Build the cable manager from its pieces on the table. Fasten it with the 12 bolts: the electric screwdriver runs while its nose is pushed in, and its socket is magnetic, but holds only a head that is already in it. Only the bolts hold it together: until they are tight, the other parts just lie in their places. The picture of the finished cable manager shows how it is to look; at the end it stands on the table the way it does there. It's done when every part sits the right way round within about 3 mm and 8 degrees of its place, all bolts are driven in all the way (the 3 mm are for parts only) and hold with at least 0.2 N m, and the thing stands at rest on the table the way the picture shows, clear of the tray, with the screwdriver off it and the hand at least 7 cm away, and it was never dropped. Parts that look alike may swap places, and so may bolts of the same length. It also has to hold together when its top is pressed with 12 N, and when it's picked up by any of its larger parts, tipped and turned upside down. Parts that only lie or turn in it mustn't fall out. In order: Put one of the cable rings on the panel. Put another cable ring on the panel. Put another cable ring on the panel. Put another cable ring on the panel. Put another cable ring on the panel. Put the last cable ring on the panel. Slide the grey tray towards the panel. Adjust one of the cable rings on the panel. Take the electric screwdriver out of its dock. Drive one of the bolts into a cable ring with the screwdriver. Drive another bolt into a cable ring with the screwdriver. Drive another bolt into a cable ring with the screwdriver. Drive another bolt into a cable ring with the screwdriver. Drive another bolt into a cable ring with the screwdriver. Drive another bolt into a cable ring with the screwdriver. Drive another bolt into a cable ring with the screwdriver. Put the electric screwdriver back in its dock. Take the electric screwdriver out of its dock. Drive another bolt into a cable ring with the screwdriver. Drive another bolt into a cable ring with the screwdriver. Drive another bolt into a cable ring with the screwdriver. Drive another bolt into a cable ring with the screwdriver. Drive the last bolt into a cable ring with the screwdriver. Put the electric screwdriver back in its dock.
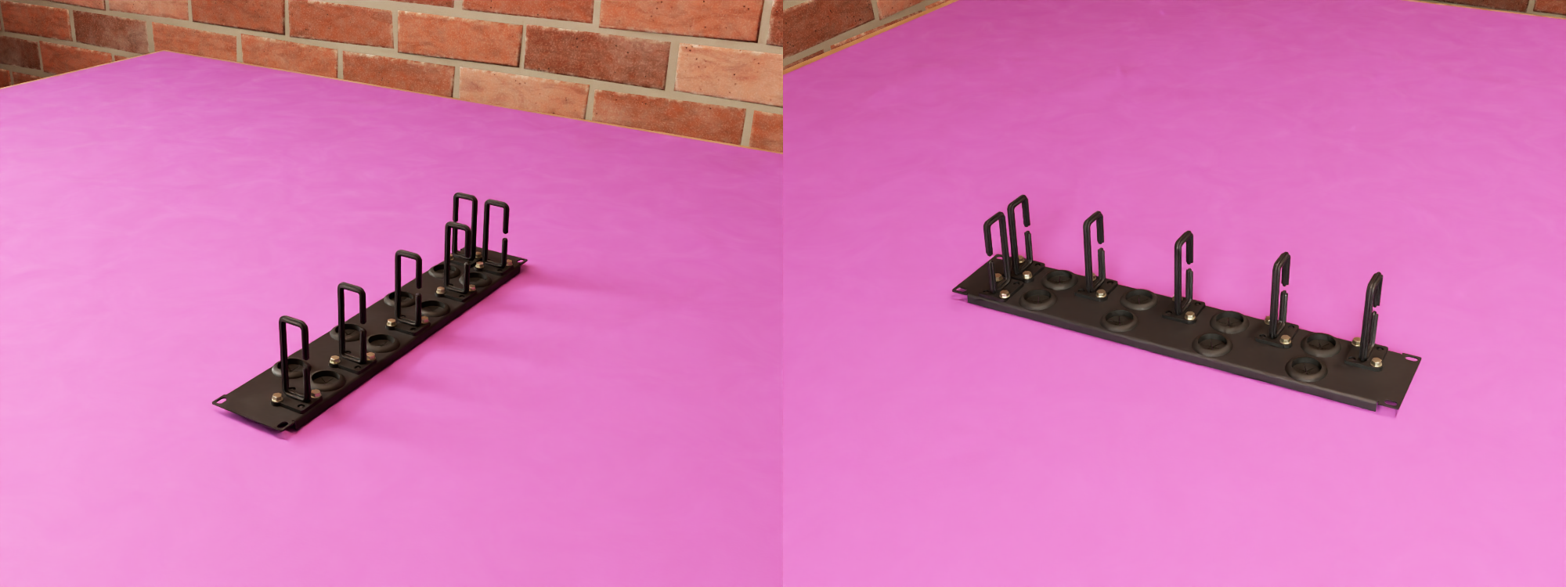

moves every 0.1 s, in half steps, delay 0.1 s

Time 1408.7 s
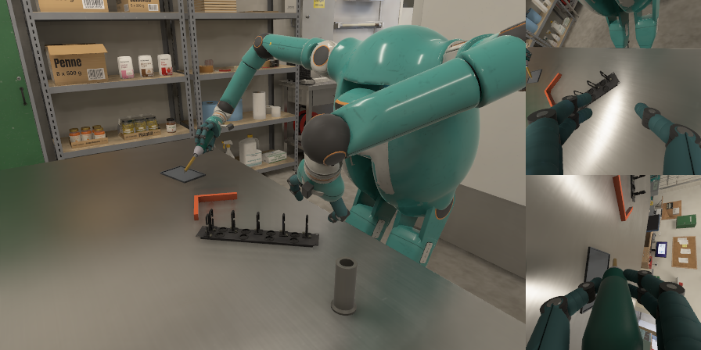C521 R441603592468544416485410459026t500478645i512521646m488521646e503517630 L527581417506576564565546440060t500539646i512462647m488463647e593511387

L550454438477546532500
L547450438476546530500
L548450439475546526500
L550450438472548523500e555468507
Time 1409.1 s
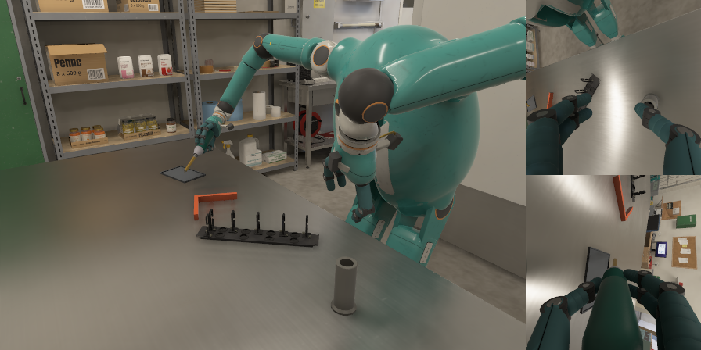C521 R441603592468544416485410459026t500478645i512521646m488521646e503517630 L537572403504587548529545416060t500539646i512462647m488463647e607504386

L549454437472548520500
L547454435471550519500
L549468437469550513500
L547464438469548513500
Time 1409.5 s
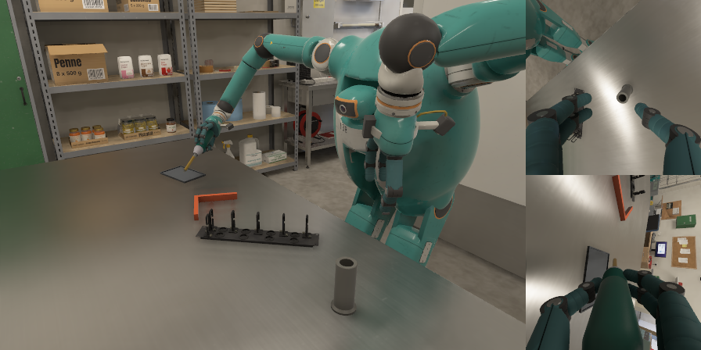C521 R441603592468544416485410458026t500478645i512521646m488521646e504517630 L548562389503596528489528405060t500539646i512462647m488463647e619498387

L546472446469542510500
L541482458474534506500
L530490470481524502500
L518496480488516502500
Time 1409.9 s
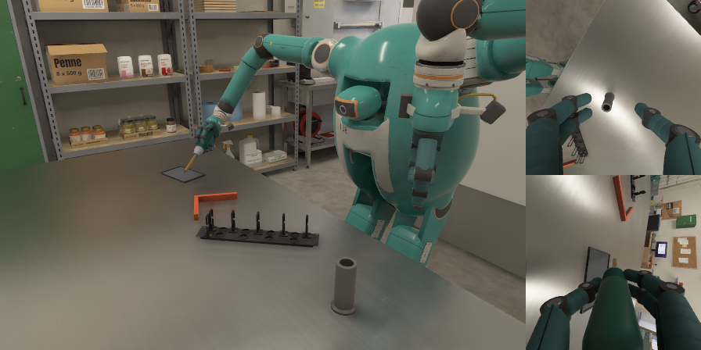C521 R441603592468544416485410459026t500478645i512521646m488521646e504517630 L559556376501600504456504410060t500539646i512462647m488463647e632496389

hold
hold
L500500500
hold
hold
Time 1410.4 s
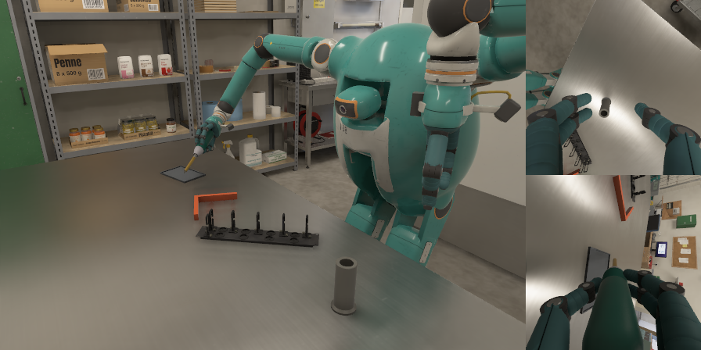C521 R441603592468544416485410458026t500478645i512521646m488521646e504517630 L560555374500600500452500412060t500539646i512462647m488463647e633496390

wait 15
Rt500529486
hold
hold
hold
hold
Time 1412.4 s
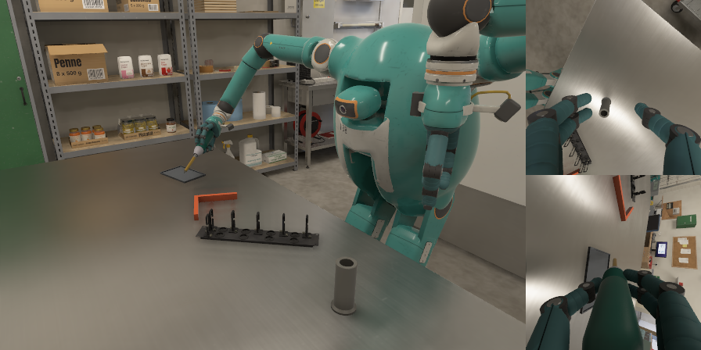C521 R441603592468544416485410458026t500478645i512521646m488521646e504517630 L560555374500600500452501412060t500539646i512462647m488463647e633496390

hold
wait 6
R502494493500496497500
R503490482498492494500
R504480463494484492500
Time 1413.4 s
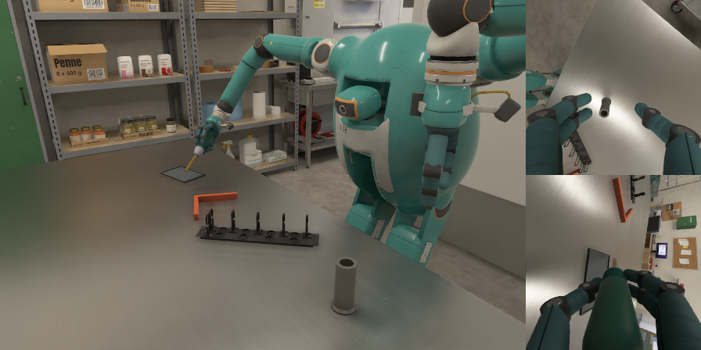C521 R442602591470545416484411458026t500478645i512521646m488521646e504517630 L560555374500600500452501412060t500539646i512462647m488463647e633496390

R507472445491476489500
R510464430490470485500
R514458419492464484500
R521456415492462484500
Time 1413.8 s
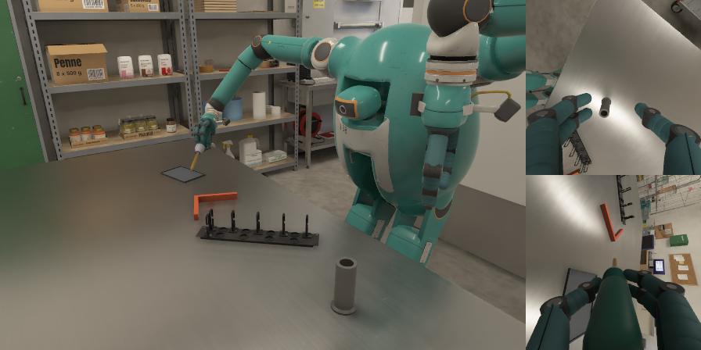C521 R444596578490541409483409461026t500478645i512521646m488521646e501518628 L560555374500600500452501412060t500539646i512462647m488463647e633496390

R525456417493462485500
R532458419496460485500
R536458418498456488500
R540458420501456492500
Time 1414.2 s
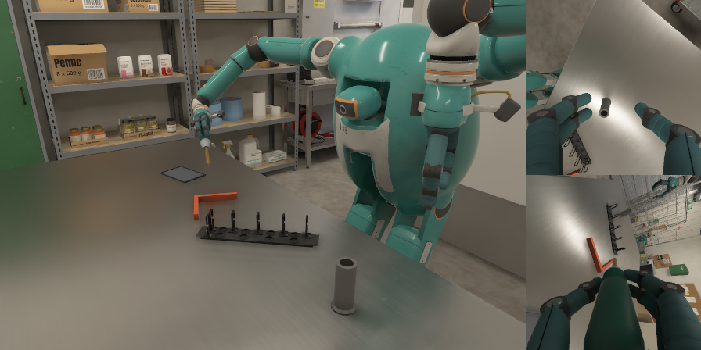C521 R451587560522537410485410460026t500478645i512521646m488521646e496519624 L560555374500600500452501412060t500539646i512462647m488463647e633496390

R545460419501456494500
R546460421502456496500
R548460419504454499500e467496457
R550460420508454504500
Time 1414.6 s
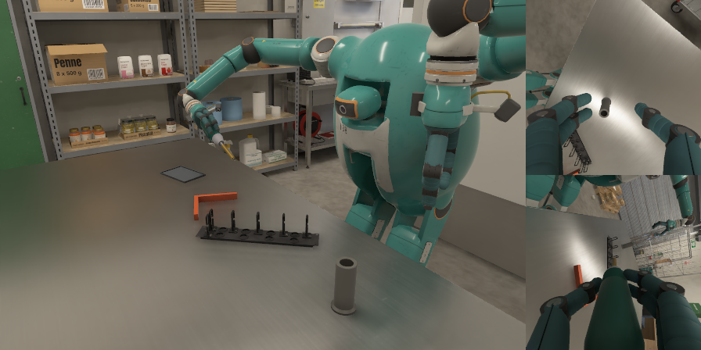C521 R462578541555537425498411455026t500478645i512521646m488521646e489520614 L560555374500600500452501412060t500539646i512462647m488463647e633496390

R553464420509452508500
R555468419511452514500
R554470414512452518500
R551478414515452524500
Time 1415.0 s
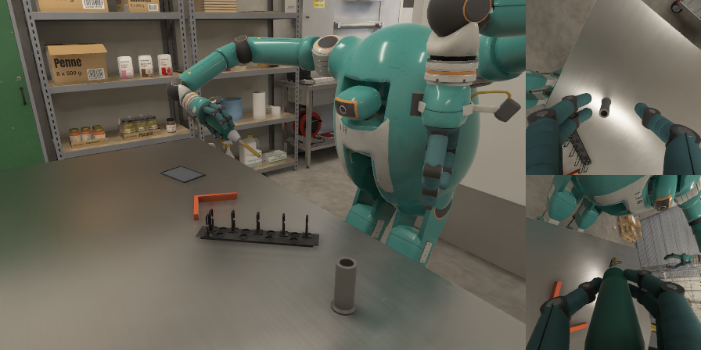C521 R473572526572547449520415451026t500478645i512521646m488522646e483519606 L560555374500600500452501412060t500539646i512462647m488463647e633497390

R548486411514452530500
R545488406514452535500e467476397
R543490405512454540500
R544492402510458544500 L502500499
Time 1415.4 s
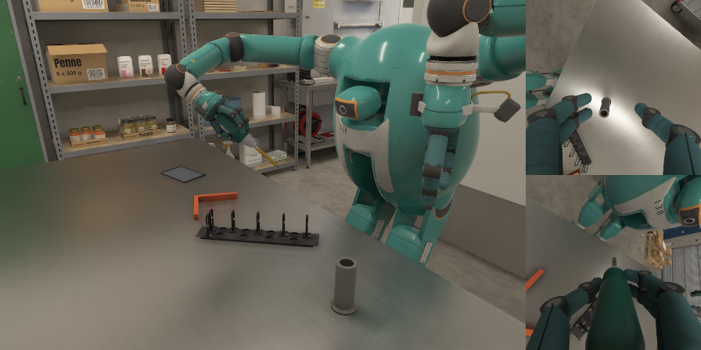C521 R483569507571568481555429456026t500478645i512521646m488522646e475516587 L560555374500600500452501412060t500539646i512462647m488463647e633497390

R541496402507462546500
R538496404504466549500
R539498406502468550500m500479492
R540500407499470550500
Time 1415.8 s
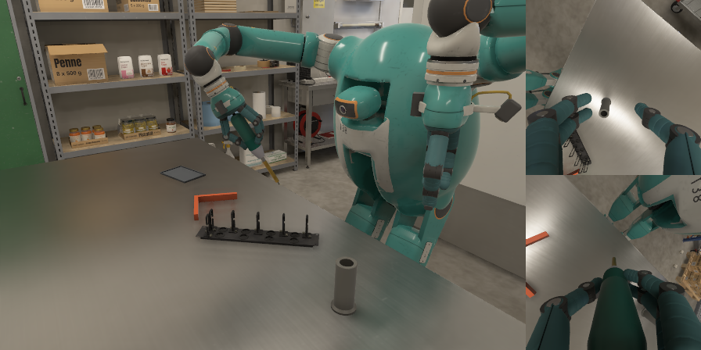C521 R492570484541591504589461476026t500478645i512521646m488522646e474507556 L560555374500600500452501412060t500539646i512462647m488463647e633497390

R542498406495472551500e532454394
R541500412492474550500
R540504423491476546500
R528520443494480534500
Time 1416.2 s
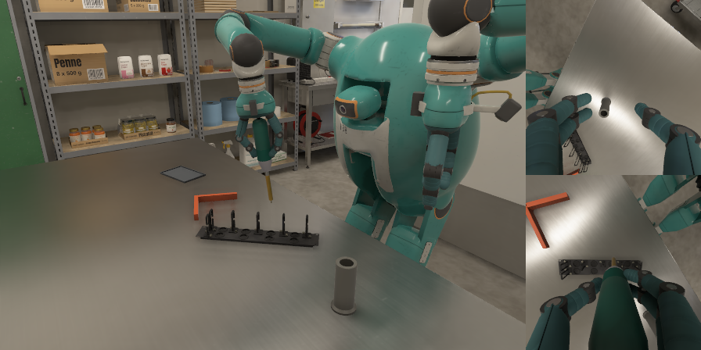C521 R500571467509599506599491493026t500479645i512522646m488522646e480500539 L560555374500600500452501412060t500539646i512462647m488463647e633496390

R517532460495486525500
R503544482496494514500m500478492
R498546494498498504500t500527487
R494542502i500479492
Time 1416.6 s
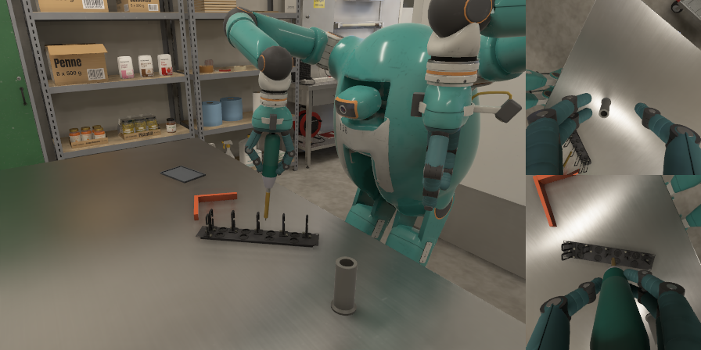C521 R502578460493600503600507502026t500479645i512522646m488522646e485499528 L560555374500600501452501412060t500539646i512462647m488463647e633496390

R496532501
R497520503
R497510503
R497502503
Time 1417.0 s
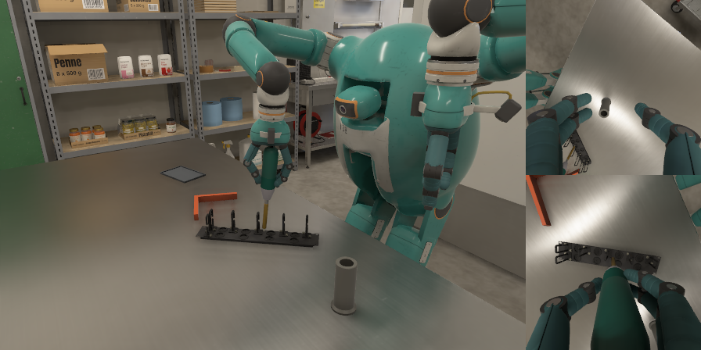C521 R501585460493600503600507502026t500479645i512522646m488522646e484504527 L560555374500600500452501412060t500539646i512462647m488463647e633496390

hold
hold
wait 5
Rm500477491
hold
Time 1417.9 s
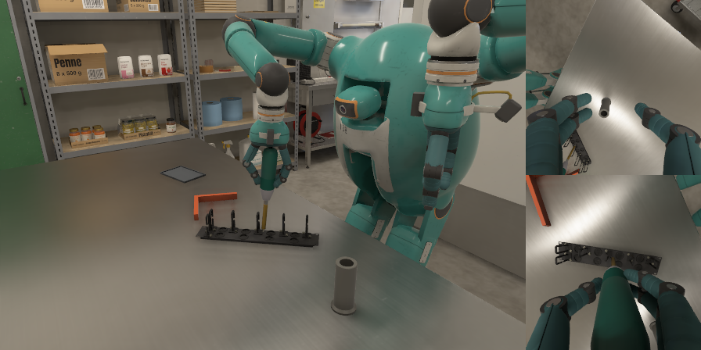C521 R501585461493600503600507502026t500479645i512522646m488522646e484504527 L560555374500600500452501412060t500539646i512462647m488463647e633496390

Rt500527488
hold
hold
hold
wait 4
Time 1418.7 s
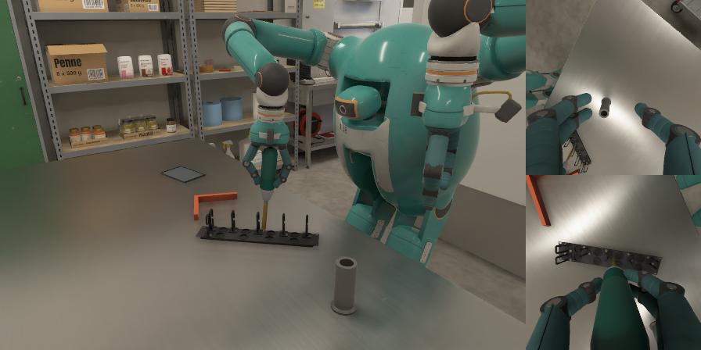C521 R501585461493600503600507502026t500479645i512522646m488522646e484504527 L560555374500600500452501412060t500539646i512462647m488463647e633496390

hold
hold
hold
hold
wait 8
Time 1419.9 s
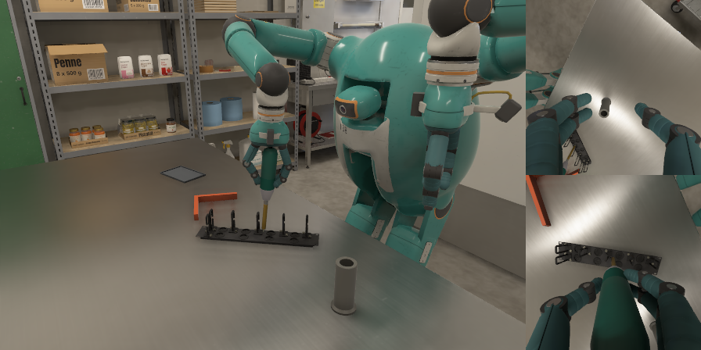C521 R501585461493600503600507502026t500479645i512522646m488522646e484504527 L560555374500600500452501412060t500539646i512462647m488463647e633496390

hold
hold
hold
hold
Rt500526488
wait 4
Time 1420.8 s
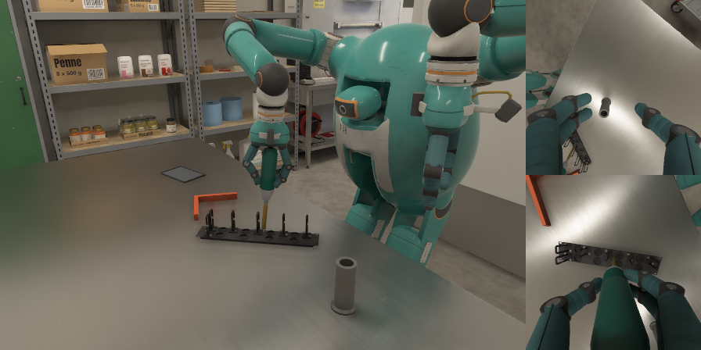C521 R501585461493600503600507502026t500479645i512522646m488522646e484504527 L560555374500600500452501412060t500539646i512462647m488463647e633496390

hold
hold
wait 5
Rm500477490
hold
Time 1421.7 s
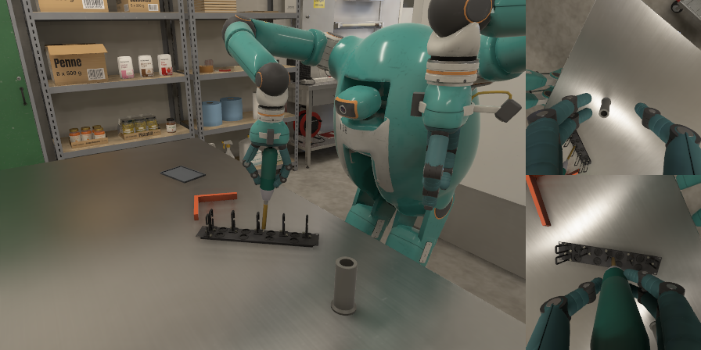C521 R501585461493600503600507502026t500479645i512522646m488522646e484504527 L560555374500600500452501412060t500539646i512462647m488463647e633496390

hold
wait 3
Rt500526489
hold
hold
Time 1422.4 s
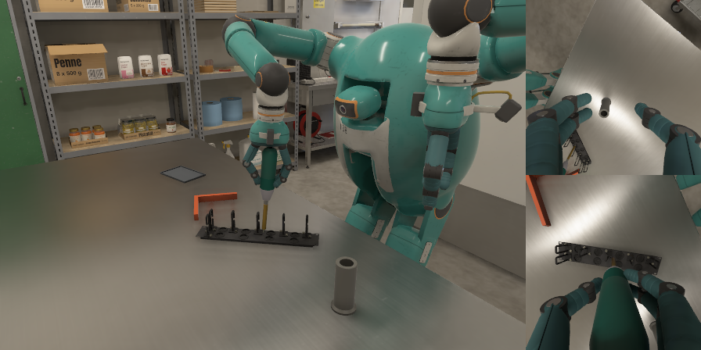C521 R501585461493600503600507502026t500479645i512522646m488522646e484504527 L560555374500600500452501412060t500539646i512462647m488463647e633496390

hold
Rm500477491
hold
hold
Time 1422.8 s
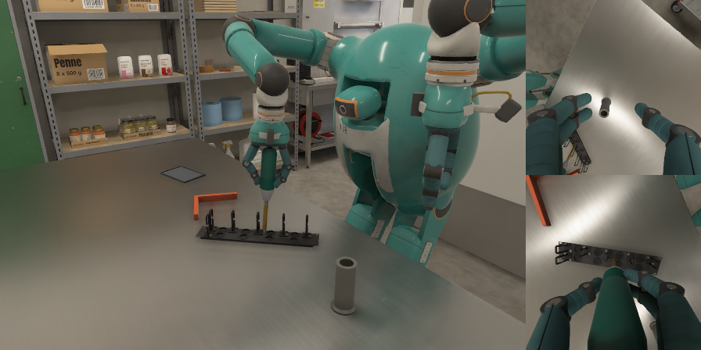C521 R501585461493600503600507502026t500478645i512522646m488522646e484504527 L560555374500600500452501412060t500539646i512462647m488463647e633496390

hold
hold
hold
hold
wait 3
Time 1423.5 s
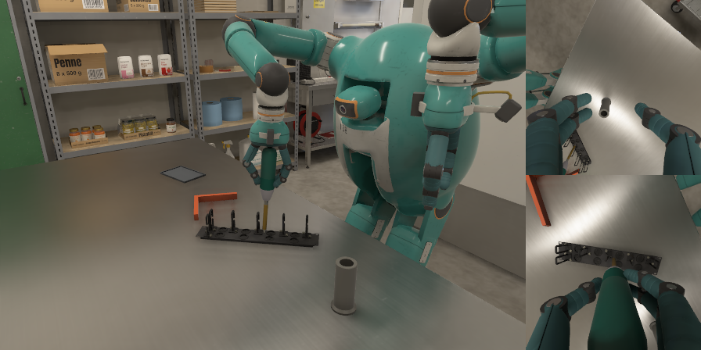C521 R501585461493600503600507502026t500478645i512522646m488522646e484504527 L560555374500600500452501412060t500539646i512462647m488463647e633496390

Ri500479491
hold
hold
R498500501t500527488i500479492
R496500501
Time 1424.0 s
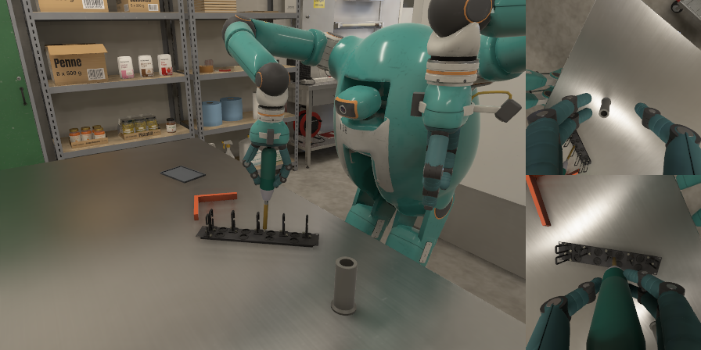C521 R501585461493600503600507502026t500478645i512521646m488522646e484504527 L560555374500600500452501412060t500539646i512462647m488463647e633496390

R493500501
R491500502
R493502504
hold
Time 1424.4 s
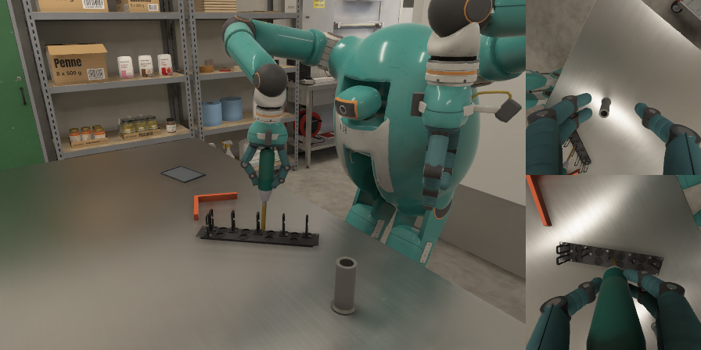C521 R499586461493600503600507502026t500478645i512521646m488522646e483505528 L560555374500600500452501412060t500539646i512462647m488463647e633496390

R498500501
hold
R500500500
R500500500
